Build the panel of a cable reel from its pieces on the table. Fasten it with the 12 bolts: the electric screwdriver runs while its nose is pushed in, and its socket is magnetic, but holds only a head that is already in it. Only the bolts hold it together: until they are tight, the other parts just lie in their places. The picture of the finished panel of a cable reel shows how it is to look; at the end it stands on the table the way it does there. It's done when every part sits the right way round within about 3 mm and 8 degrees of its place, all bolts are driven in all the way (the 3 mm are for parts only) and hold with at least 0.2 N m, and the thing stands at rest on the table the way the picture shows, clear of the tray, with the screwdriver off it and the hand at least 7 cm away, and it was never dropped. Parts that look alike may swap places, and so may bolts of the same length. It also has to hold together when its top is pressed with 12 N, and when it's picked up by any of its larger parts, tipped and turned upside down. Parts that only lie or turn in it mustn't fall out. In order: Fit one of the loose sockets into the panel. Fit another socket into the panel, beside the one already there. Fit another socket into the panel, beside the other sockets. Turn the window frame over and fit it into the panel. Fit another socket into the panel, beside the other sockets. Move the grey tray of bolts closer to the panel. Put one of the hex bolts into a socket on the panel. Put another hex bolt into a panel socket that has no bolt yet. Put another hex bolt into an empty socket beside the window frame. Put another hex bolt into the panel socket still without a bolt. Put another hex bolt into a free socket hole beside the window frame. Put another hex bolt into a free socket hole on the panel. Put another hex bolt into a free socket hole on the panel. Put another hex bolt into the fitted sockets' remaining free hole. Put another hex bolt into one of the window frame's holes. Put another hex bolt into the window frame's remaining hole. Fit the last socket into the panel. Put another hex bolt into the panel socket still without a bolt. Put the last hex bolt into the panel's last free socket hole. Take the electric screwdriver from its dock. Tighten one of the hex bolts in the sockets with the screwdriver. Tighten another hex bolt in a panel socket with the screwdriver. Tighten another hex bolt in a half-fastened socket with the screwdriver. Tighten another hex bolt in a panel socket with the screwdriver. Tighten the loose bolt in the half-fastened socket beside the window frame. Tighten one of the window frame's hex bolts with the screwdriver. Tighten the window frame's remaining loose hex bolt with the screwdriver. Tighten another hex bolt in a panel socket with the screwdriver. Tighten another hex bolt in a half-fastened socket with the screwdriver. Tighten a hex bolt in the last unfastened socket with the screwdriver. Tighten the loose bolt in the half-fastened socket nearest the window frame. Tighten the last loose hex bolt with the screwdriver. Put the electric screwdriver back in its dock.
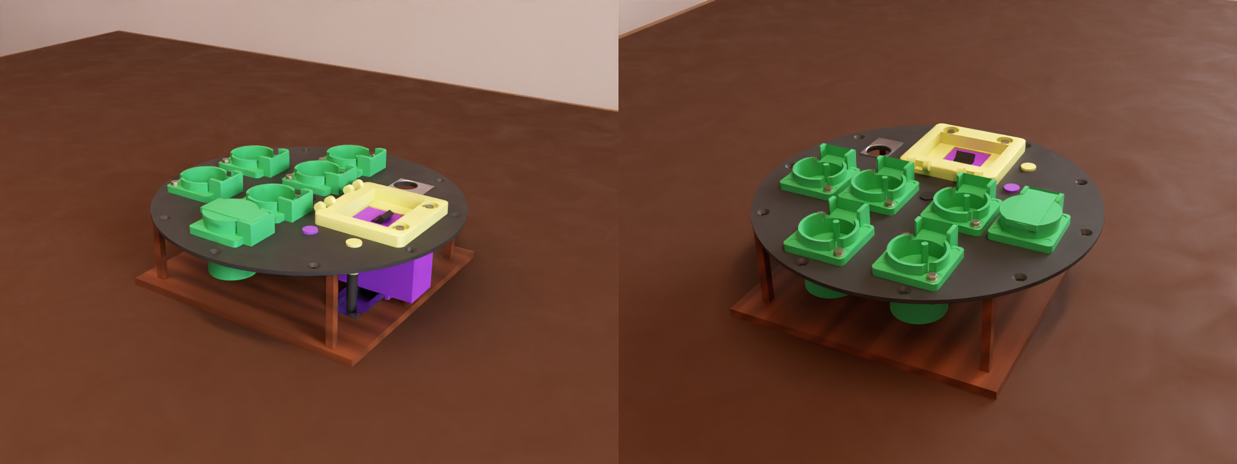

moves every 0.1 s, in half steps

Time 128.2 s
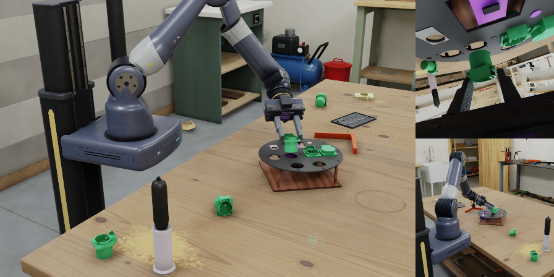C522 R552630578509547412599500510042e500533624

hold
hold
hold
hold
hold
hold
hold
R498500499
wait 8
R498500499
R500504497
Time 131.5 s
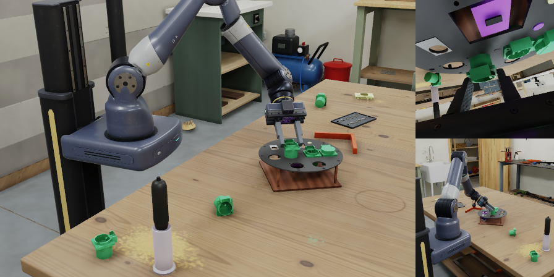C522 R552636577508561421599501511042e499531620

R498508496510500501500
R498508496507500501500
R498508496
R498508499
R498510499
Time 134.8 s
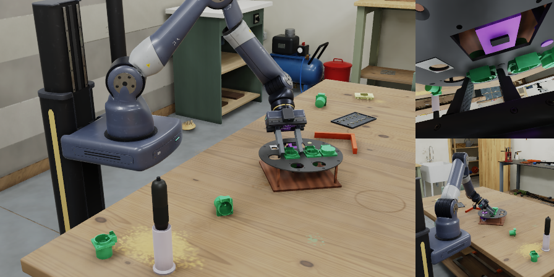C522 R552642577508564424599501510042e501534619

R498500499502500501508
hold
hold
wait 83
R497486497
R492468494504498501506
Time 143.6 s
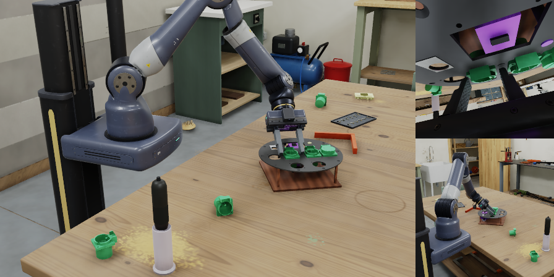C522 R552641577507564424599501510050e501533618

R477466478520498504500
R458476457539500509500
R450484448547500513500
R449490446549498513500
R453498450546498510500
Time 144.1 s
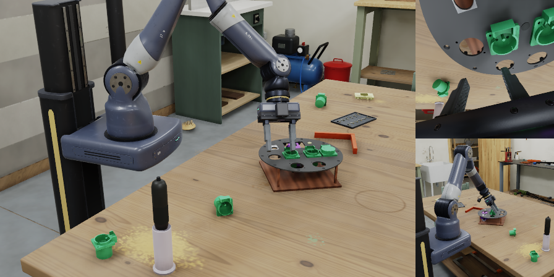C522 R542636566501586450599506513056e486521605

R456498453545498509500
R455500454545498509500
R452500452546496510500
R447502448551496511500
R444502442556496511500
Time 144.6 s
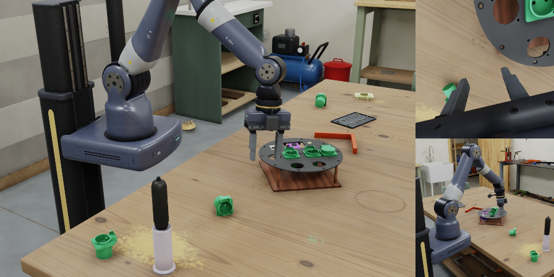C522 R529636553493599492598508518056e479520588

R442500441559496511500
R441500437562496510500
R441504437562496510500
R439508438562496510500
R443516444556496511500
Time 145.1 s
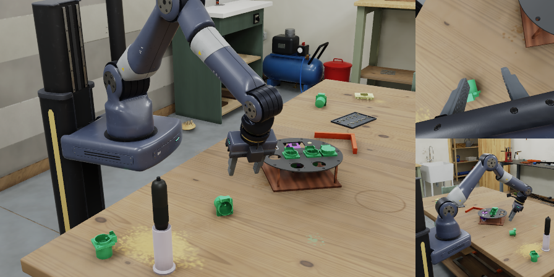C522 R514636536484587547597504525056e478536561

R447524448550496508500
R457532458542498506500
R466538472532498506500
R480534486517498504500
R491528495506500502500
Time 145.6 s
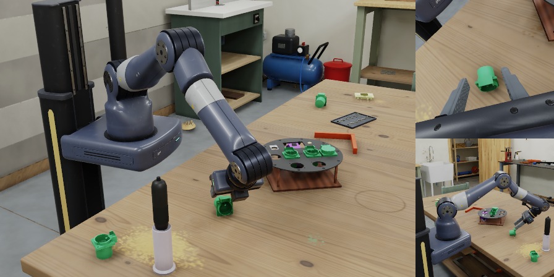C522 R504645526479565573596500528056e478560543

R497516500502500501500
hold
hold
hold
hold
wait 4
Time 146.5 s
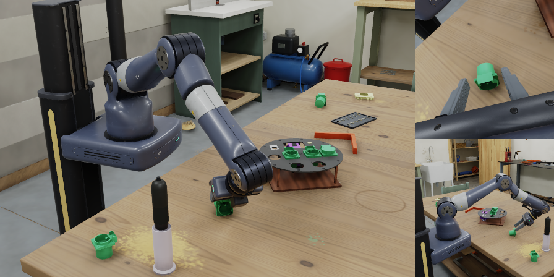C522 R504647526479564574596500528056e479562542

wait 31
R499506502
R497520500
R497530500
R499534502
R500530500
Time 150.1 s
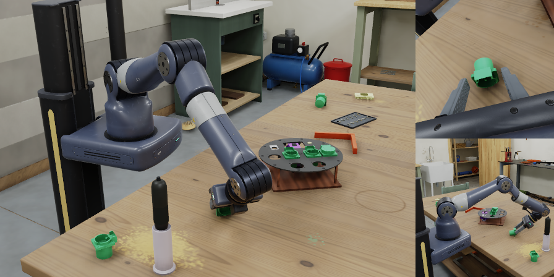C522 R504653526479564574596500528056e479566541

R499524502
R499514502
hold
R499500502498500499460
R499498502498500499460
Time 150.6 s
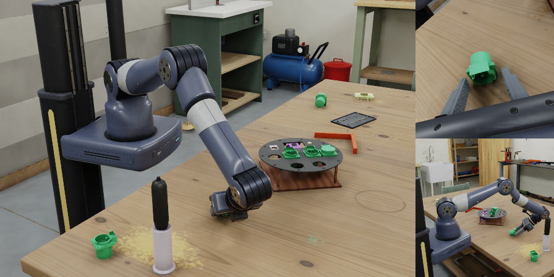C522 R504656525479565573596500528053e480568540

R499498502500500500460
R499498502500500500460
R499500502500500500490
R499500502500500500490
R499498502500500500490
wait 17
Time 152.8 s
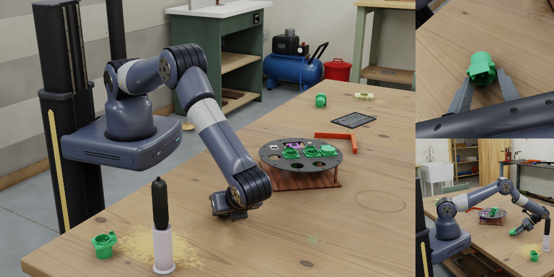C522 R504656526479565573596500528041e480568540

R500490497497500500500
R501472493493500499500
R502454479479500498500
R508442457460502495500
R511438441445504493500
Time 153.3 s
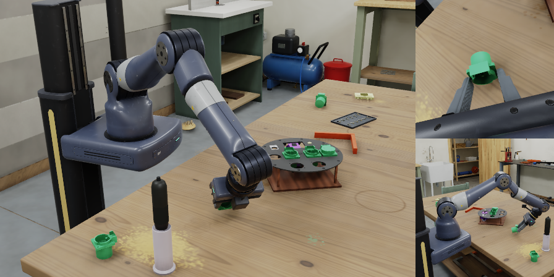C522 R505648520481576562596503527041e478557544

R513438435438504490500
R513442432437504488500
R514444428434506489500
R514448428434506489500
R514448428435506487500
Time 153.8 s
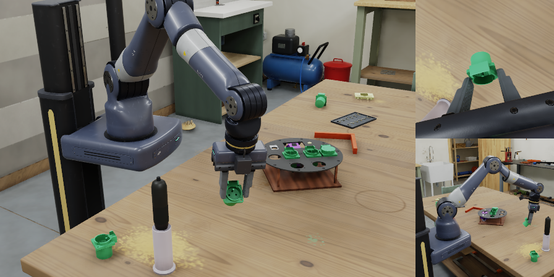C522 R508633501491599508598507519041e472534558

R512446429436504486500
R513448432436504486500
R511456441443506486500
R507462448452504488500
R505470460464502490500
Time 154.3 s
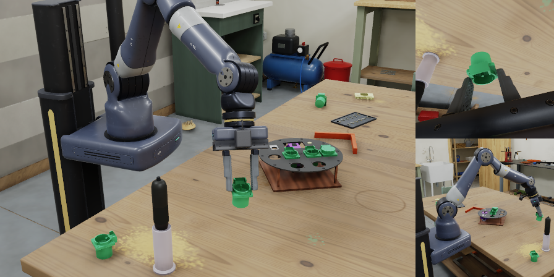C522 R512621484503590456599503512041e467524568

R505478473472502492500
R503486484483502496500
hold
hold
hold
hold
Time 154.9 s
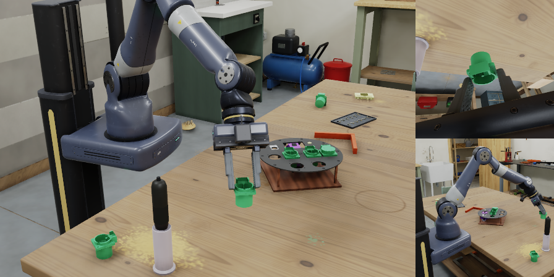C522 R512618480505583444599501510041e467523569

B500501500
R500498500 B501506500
B503515500
R500498503 B505525500
B507534500
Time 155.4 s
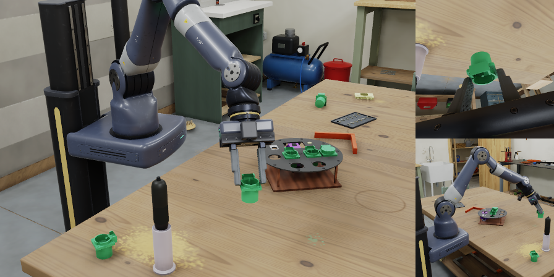C522 R517618486505583445599501510041e470523574

B508542500
B510550500
B511556500
B511560500
B512563500
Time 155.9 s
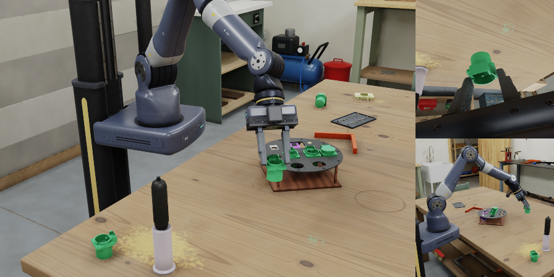C522 R533618511505583445599501510041e486523598

B513567500
B513567501
B513566500
B513565500
B511560500
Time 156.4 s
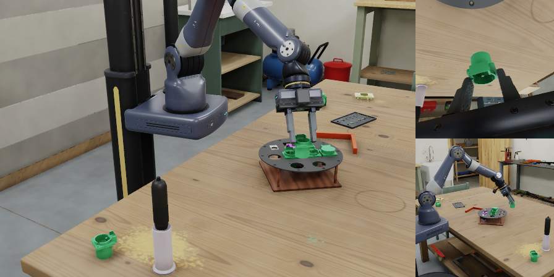C522 R555618541505583444599501510041e507523628

B510556500
B510550500
B509543500
B507534500
B505526500
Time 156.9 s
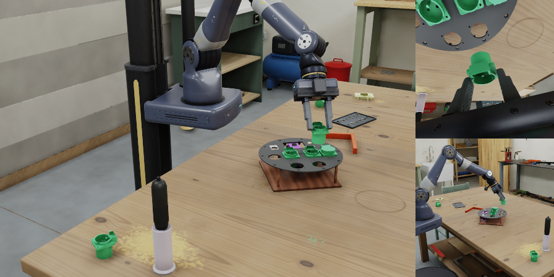C522 R568618562505583444599501510041e522523650

B503517500
hold
hold
hold
hold
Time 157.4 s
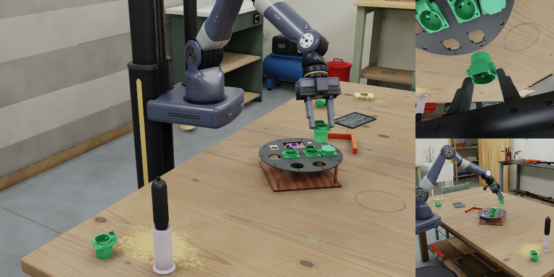C522 R569618564505583444599501510041e524523654

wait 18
R499500502
R502512501499500507500
R503530503497498519500
R506546502496498523500
R506552502496498523500
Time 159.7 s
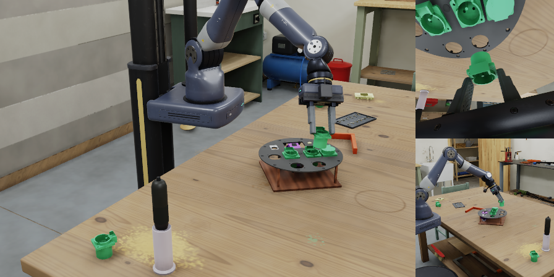C522 R570624564496582443599512511041e529527651

R503544503499500517500
R502532504499500510500
R500516503
hold
hold
hold
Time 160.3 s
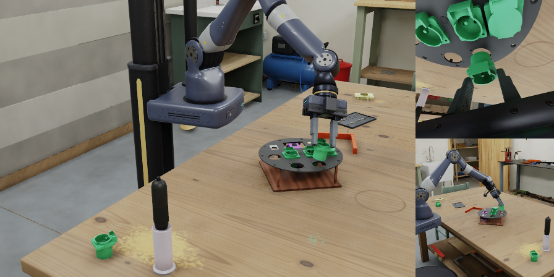C522 R571631564489581442597521511041e533532649

hold
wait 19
R498492496
R495482490
R495490490
R497510495
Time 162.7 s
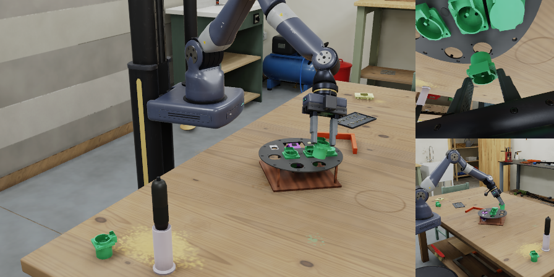C522 R571630563489581443597521511041e533531648

R498514499
hold
hold
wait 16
R500502500
R500506500
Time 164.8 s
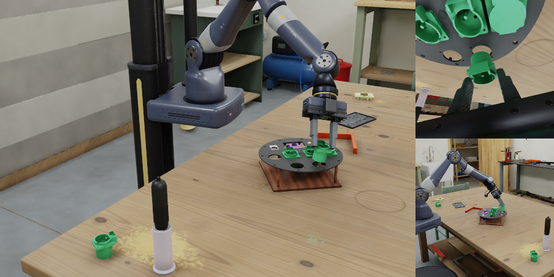C522 R571632562489581443597521511041e533533648

R497508500
R497508500
R499508502
R500508503
R500506503
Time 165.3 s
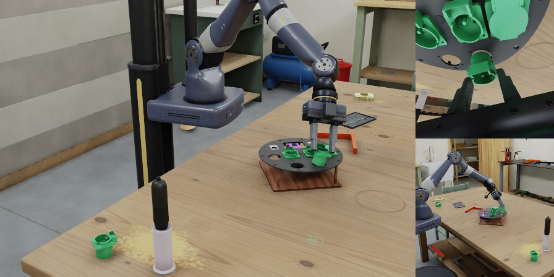C522 R571635562489581443597521511041e534534647

R502504501
R502502501498500499500
R502502501498500496500
R499500502501500490500
R497500500503500487500
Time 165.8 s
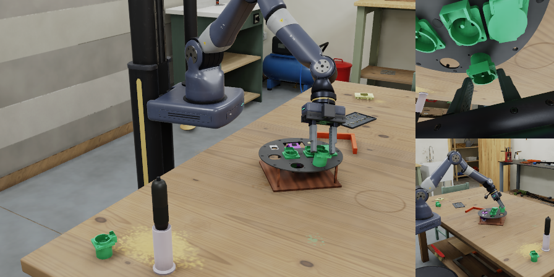C522 R571635562493582443598516511041e534534647

R497500500502500486500
R496500499502500486500
R496502499502500486500
R496504499500500487500
R496508502500500487500
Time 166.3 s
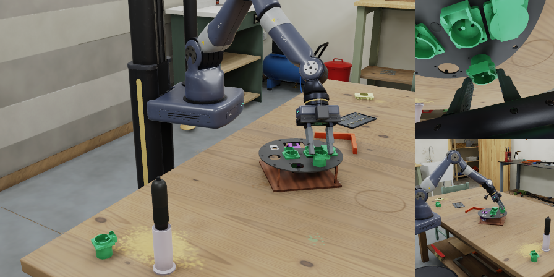C522 R570637562503583444599504511041e530532646

R497508500501500490500
R497508500
R499510502500500497500
R499510502
R499510502
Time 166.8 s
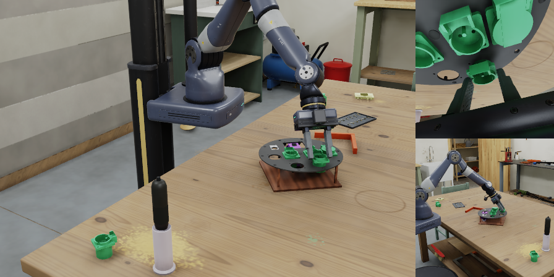C522 R569639562507583444599500511041e529532645

R499510502
R499508502
R499508502
R499508502
R498506499
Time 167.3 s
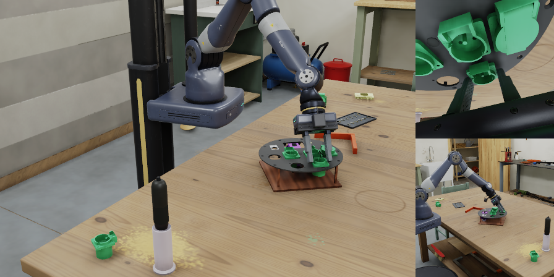C522 R569642562507583444599500511041e530534644

R498504499
hold
R499500502
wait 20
R499500502500500500514
R499500502500500500508
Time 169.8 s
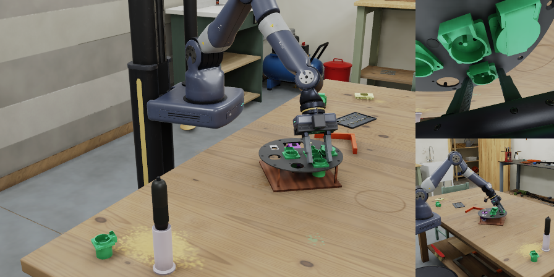C522 R569643562506583444599500511047e530534644

R500500500
hold
hold
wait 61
R499494502
R499478502502500501500
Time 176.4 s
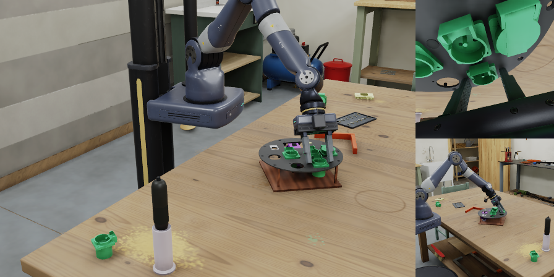C522 R569643562506583444599500511049e530534644

R504460511503496503536
R516458540506486508500
R527468570510476513500
R537482589513470516500
R541492594516466516500
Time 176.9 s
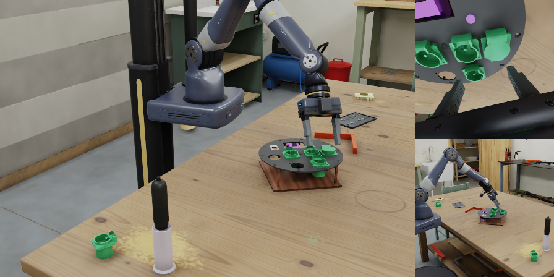C522 R575634575507587451596507527078e530527652

R541500594516466516500
R542504596516466516500
R541506594515464513500
R541506594514464512500
R540508599514464512500
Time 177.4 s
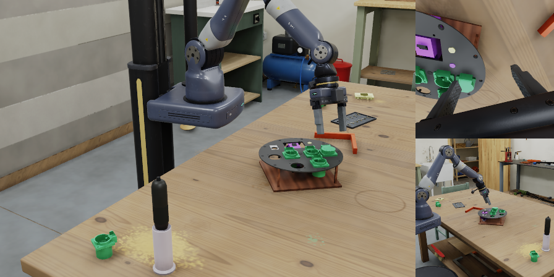C522 R586635601509594466580514558085e533523662

R541508597515464510500
R539508593516464509500
R540508592515462507500
R540508592513462506500
R539508593515462504500
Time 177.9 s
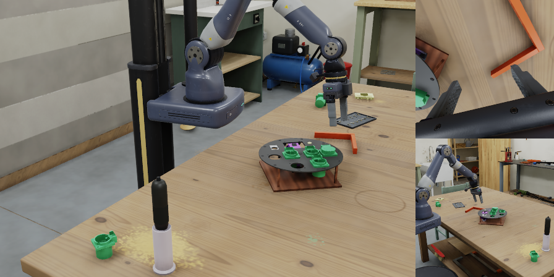C522 R598638627510598482554510584085e538523670

R538508595516462503500
R538508592516462503500
R541508594514462502500
R541508594513462500500
R539506593514462499500
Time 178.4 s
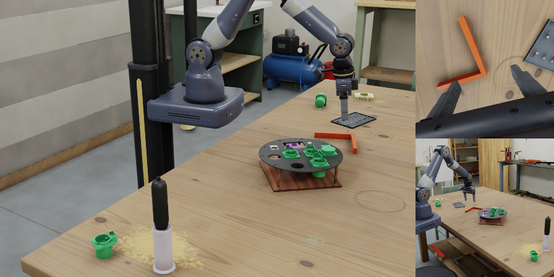C522 R609640652511599498520500598085e544525677

R539506596515462497500
R541506594514462496500
R539510593512462495500
R539510590514464493500
R539508593515464492500
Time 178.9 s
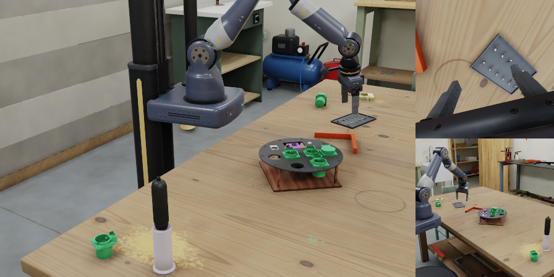C522 R620643678512598515484487598085e552529684

R539508593513462490500
R538508592513462490500
R539508596515464489500
R539508593513466488500
R538506592513464485500
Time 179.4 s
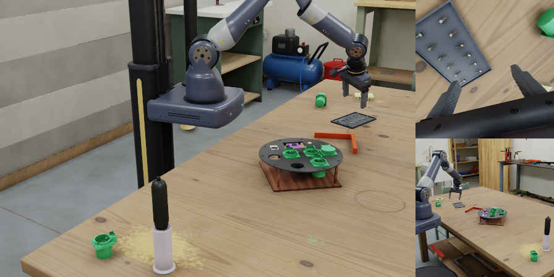C522 R631645704512594531450479584085e559535692

R539506593514464483500
R539506590513466485500
R539506593513466482500
R539506593514466480500
R539508593514466480500
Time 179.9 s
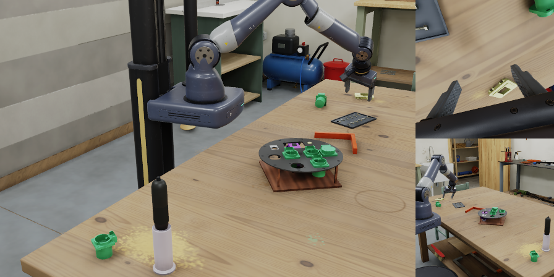C522 R642648730514588546422480560085e567545701

R539508593512468479500
R539508590512470479500
R537508589514470478500
R536510585511472478500
R530510573510476479500
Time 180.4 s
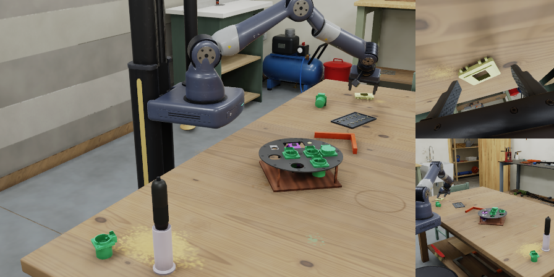C522 R653651755514579560406492532085e574560710

R523510556509482484500
R517510538507488488500
R509510523504494493500
R502504510501498496500
hold
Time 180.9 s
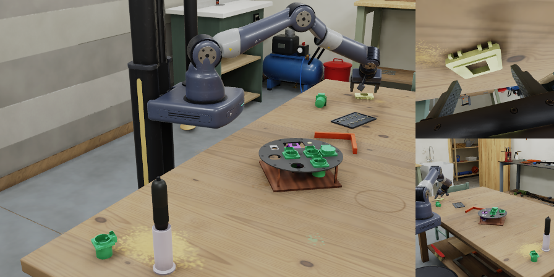C522 R658654765514575565402500522085e576568714

hold
hold
hold
R498498499
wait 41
R500502494
R502512488
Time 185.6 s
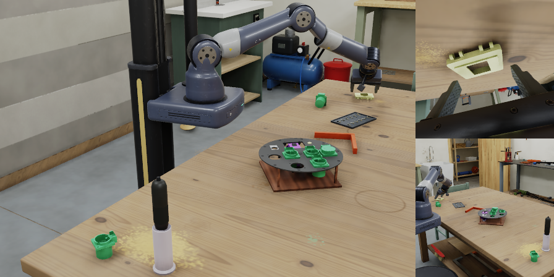C522 R658655764515575565402500522085e576568714

R500518487
R498518493
R498512499
hold
R497498500500500500460
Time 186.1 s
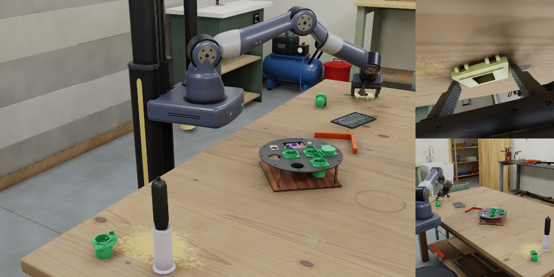C522 R658658763515575565402500522085e577571713

R497496500500500500460
R498498499500500500460
R498498499501500498460
R498498499501500498490
R498498499500500500490
R498498499500500500490
